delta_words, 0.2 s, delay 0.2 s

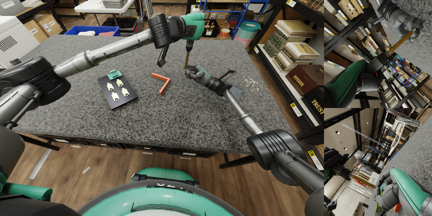R 102 355 454, -94 -26 -22, -22 -3 98, 0, tips 18 40 107, 19 52 108, 7 45 63, -10 43 56, -22 42 51. L 108 188 517, 8 8 99, -98 -19 10, 0, tips 34 -64 103, 20 -39 66, 6 -37 67, -9 -33 63, -21 -31 62. Base. Camera 509, -1 83 55, 100 1 0

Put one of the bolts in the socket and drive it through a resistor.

R left 1 up 5 tipaway 0t501506496i501496498m500500501r500500500l500500500 L up 1 tipaway 0t500498499i500492491m499493492r499493487l499492485 B500500500
